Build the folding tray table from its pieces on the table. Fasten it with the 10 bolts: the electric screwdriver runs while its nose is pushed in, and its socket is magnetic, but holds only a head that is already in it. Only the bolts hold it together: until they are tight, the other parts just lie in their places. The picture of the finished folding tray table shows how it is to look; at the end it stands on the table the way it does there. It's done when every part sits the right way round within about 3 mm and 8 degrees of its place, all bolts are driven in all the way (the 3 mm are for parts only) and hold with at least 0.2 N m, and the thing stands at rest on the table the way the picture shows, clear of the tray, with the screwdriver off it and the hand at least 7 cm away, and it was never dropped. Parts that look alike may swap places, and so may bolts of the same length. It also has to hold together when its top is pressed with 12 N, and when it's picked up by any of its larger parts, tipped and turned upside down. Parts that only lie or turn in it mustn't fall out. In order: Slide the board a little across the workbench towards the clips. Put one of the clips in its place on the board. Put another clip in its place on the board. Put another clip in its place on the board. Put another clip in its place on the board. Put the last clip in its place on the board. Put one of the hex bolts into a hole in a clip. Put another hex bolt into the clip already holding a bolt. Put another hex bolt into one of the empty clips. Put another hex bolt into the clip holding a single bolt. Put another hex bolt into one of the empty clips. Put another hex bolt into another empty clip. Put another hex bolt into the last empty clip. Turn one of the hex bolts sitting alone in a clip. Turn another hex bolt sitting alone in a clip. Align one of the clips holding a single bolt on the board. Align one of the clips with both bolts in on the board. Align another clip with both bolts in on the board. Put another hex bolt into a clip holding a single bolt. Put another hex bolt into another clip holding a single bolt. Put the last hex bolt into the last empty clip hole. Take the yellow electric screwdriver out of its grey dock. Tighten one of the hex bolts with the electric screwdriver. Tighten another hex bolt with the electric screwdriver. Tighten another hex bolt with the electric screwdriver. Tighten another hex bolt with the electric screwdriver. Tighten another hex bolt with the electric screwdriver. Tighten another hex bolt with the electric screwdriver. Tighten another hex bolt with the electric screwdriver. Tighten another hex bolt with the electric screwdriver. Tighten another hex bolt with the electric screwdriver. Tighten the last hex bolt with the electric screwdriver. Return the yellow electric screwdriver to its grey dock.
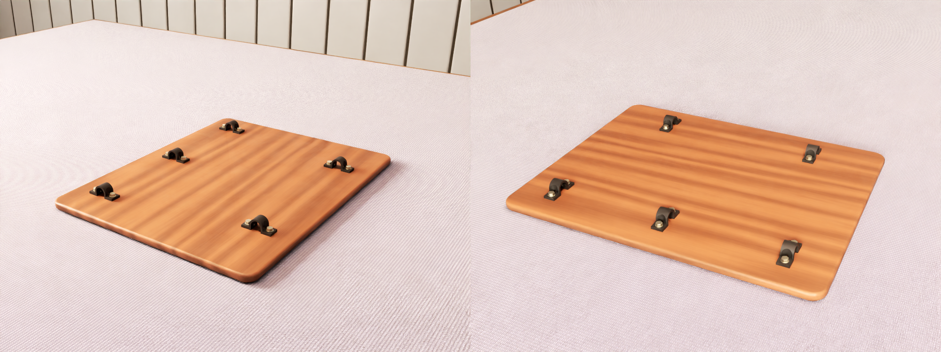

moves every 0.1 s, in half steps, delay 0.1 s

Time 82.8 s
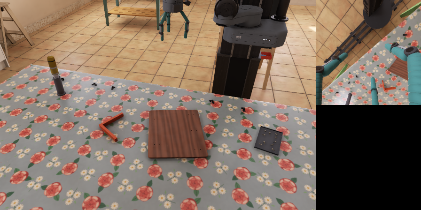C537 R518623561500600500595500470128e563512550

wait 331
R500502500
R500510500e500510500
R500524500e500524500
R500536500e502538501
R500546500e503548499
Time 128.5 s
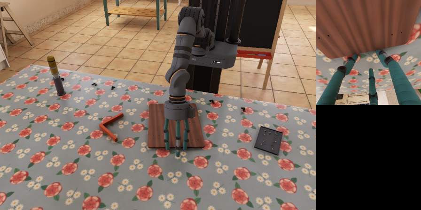C537 R518688423500592462586520548069e532577490

R500502506
hold
hold
hold
hold
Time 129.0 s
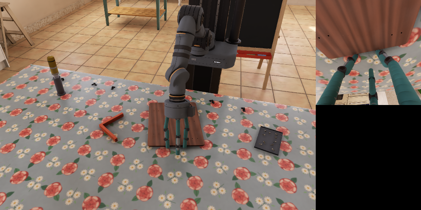C537 R518688424500593462586519548069e532577490

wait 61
R500500500
R501492496
R502478494
R503462499
R503456505e517476518
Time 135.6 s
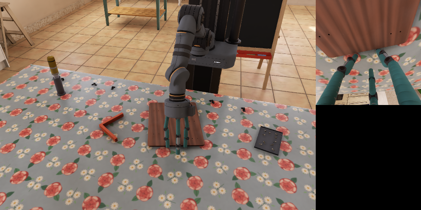C537 R519685423500593462586519548070e533575492

R503464505
R503476503
R501490503
hold
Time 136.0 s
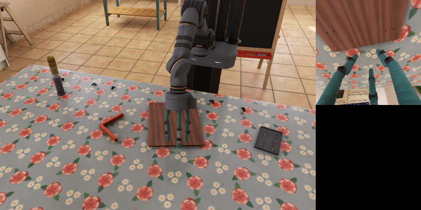C537 R519678424500593462586519548070e535571494

hold
hold
hold
hold
hold
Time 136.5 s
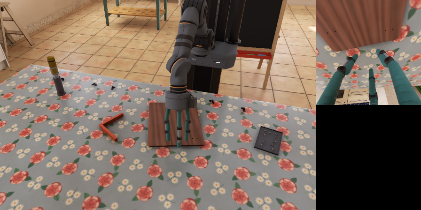C537 R519678424500593462586519548070e535571494

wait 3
R501500498
R503500499 B500498500
R507500498 B500496500
R509500497 B500495500
R511500497 B500494500
R514500496 B500493500
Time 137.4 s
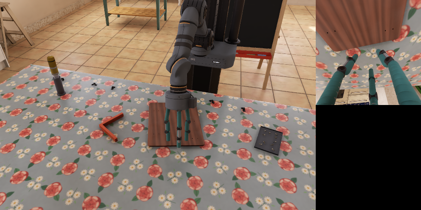C537 R519678424500593462586519548070e535571494

R516500495 B500492500
R519500493 B500491500
R521500494 B500490500
R521500492 B500488500
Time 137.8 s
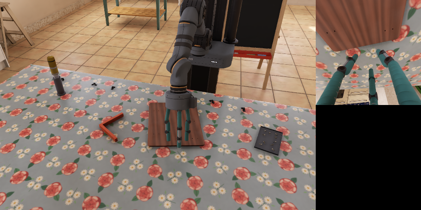C537 R520678424500593462586519548070e534571495

R523500493 B500487500
R526500491 B500487500
R528500492 B500486500
R530500491 B500485500
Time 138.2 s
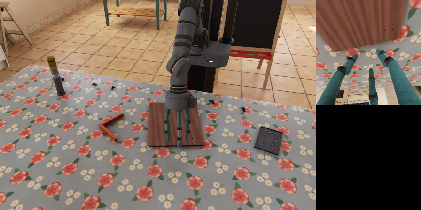C537 R519678424500593462586519548070e532572495

R528500490 B500485500
R531500489 B500484499
R533500489 B500484499
R533500489 B500483500
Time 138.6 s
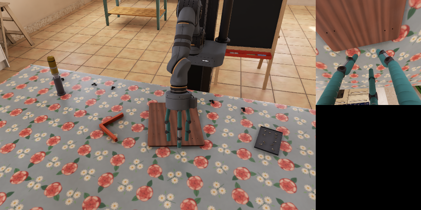C537 R519678424500593462586519548070e530572496

R533500489 B500483500
R533500489 B500483500
R533500489 B500483500
R533500489 B500483500
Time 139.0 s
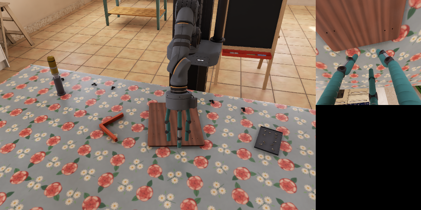C537 R519678424500593462586519548070e528573497

R533500489 B500483500
R530500491 B500484500
R530500491 B500484500
R530498491 B500485500
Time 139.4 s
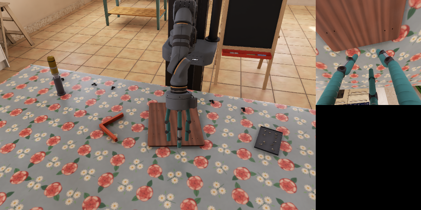C537 R520678424500593462586519548070e526574498

R528498490 B500485500
R528500490 B500485500
R526502491 B500486500
R524500491 B500488500
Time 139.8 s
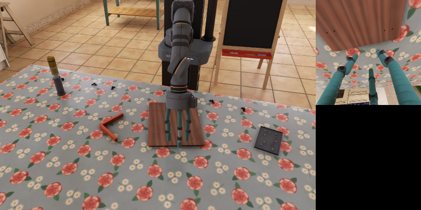C537 R520678424500593462586519548070e524575499

R523500493 B500489499
R523500495 B500489499
R519500493 B500490500
R516500495 B500491500
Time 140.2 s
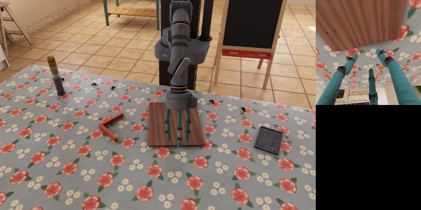C537 R519678424500593462586519548070e522575500

R514500496 B500493500
R512500495 B500494500
R509500497 B500495500
R507500498 B500496500
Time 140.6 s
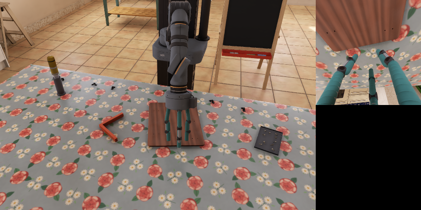C537 R519678424500593462586519548070e521576501

R505500497
B500499500
hold
hold
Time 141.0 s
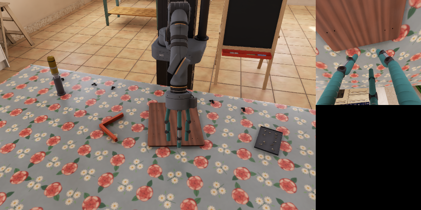C537 R520678424500593462586519548070e521576501

hold
hold
hold
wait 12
R501500503500500500460
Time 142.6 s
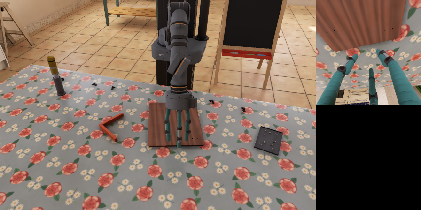C537 R519678424500593462586519548070e521576501

R507500511502498501460
R514500523504496501460
R529500543505490504463
R541502563509488505500
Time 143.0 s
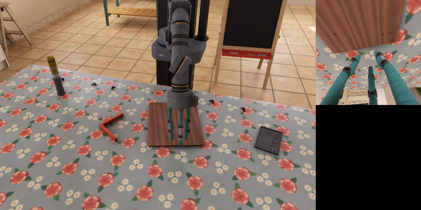C537 R522678429500593464584519551043e523573503

R549502578511486506500
R551504585513484506500
R550504589513482506500
R553504590513482504500
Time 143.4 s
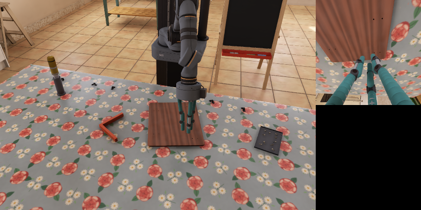C537 R533678447500596471576519562024e530566510

R556504589513484504500
R556504589513484504500
R557502585513482504500
R556502583513482504500
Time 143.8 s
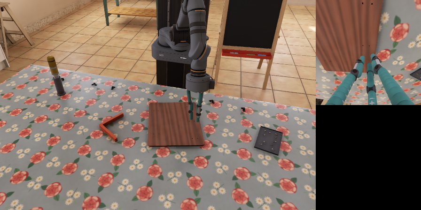C537 R545679466500598479567515573024e538561518

R556504583514484502500
R558506583514484502500
R558506583514482502500
R555506584514482502500
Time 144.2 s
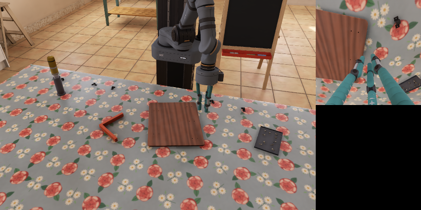C537 R558680486500599489555509583024e546559525

R553504584512482502500
R551504583512482502500
R546504573513486500500
R538506558511488499500
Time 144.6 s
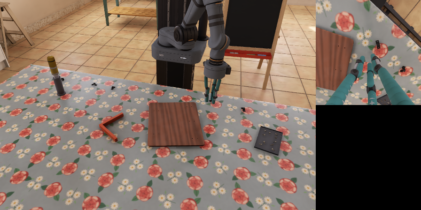C537 R568681501499600496546504589024e553557531

R527504542506492500500
R516502528504494499500
R506500514
R501500504
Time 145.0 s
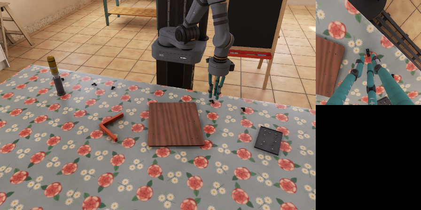C537 R572681508500600500542501591024e556557534

hold
hold
hold
hold
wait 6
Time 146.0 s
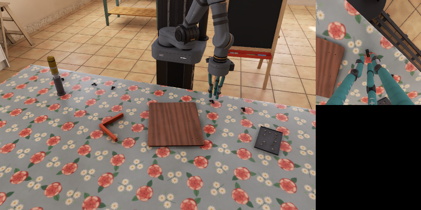C537 R572681508500600500542500591024e556557534

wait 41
R500504500
R501514498
R500528500500502500500
R498536499500504500500
R497532501e505518472
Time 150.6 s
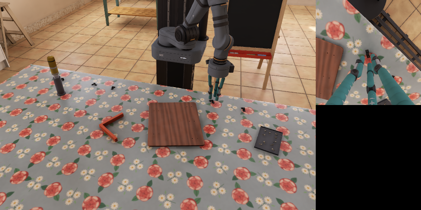C537 R572687508500600500543500590024e558559530

R499518502
R497506501
hold
hold
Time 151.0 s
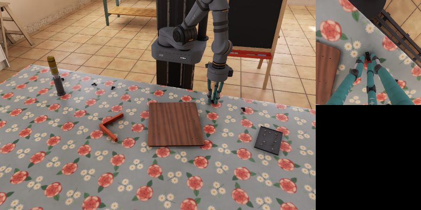C537 R571689508500600500543500590024e558561527

R500500500
hold
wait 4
R500500500500500500487
hold
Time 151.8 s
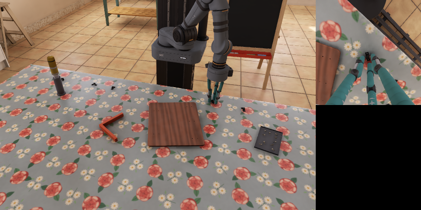C537 R572689508500600500543500590024e558561527

hold
hold
hold
hold
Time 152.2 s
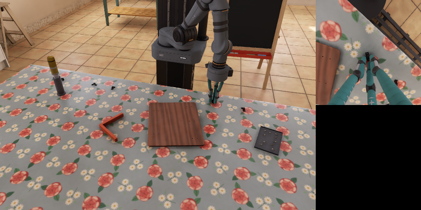C537 R572689508500600500543500590014e558561527

R500500500500500500496
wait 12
R500492500
R500478500
R489462494500490500500
R476452488500476500500
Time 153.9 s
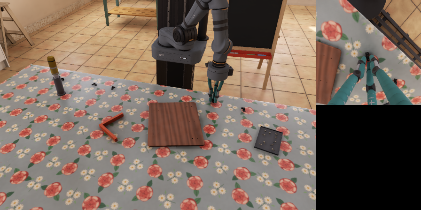C537 R571686508500600500542500591014e555558531

R459458483500458500500
R445474481502444501500
R438486478502438501500
R434492475500434500500
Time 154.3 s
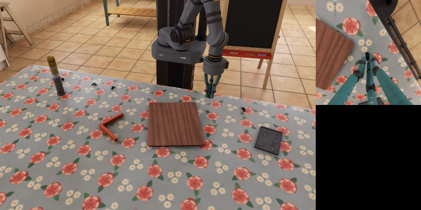C537 R562678504500600500509500600015e544555532

R433496475500434500500
R434498471499438502500
R443506476499448502500
R454516486500460500500
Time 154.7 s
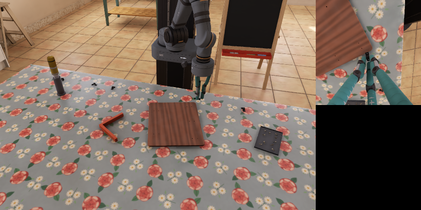C537 R548677498500600500463500593015e533555529

R475522494500474500500
R492524498
R500518500
hold
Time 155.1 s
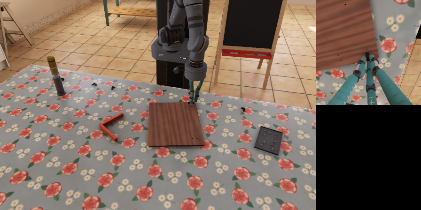C537 R543682497500600500449500586015e532557524

hold
hold
hold
hold
hold
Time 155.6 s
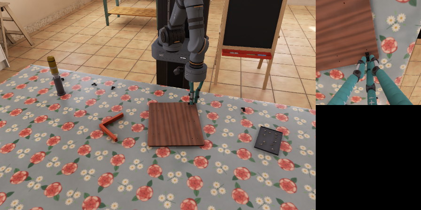C537 R543682497500600500449500586014e532557524

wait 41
R498504499
R494512500
R489520501498500499500
R489520501e490510486
R494512500
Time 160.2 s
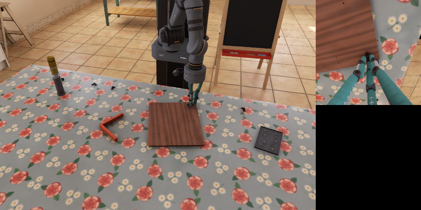C537 R541686497500600499449501586014e531559522

hold
hold
hold
hold
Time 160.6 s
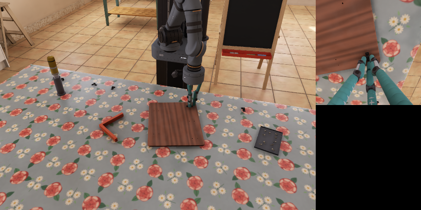C537 R541686497500600499449501586014e531559521

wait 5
R499500502
R499500502498500499500
hold
hold
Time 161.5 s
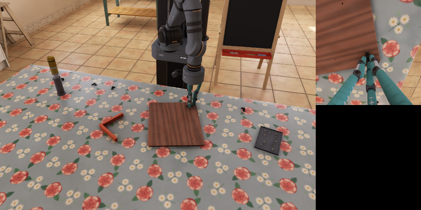C537 R541686498500600498449502586014e531559522

R500500500
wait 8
R500502500
R500504500
hold
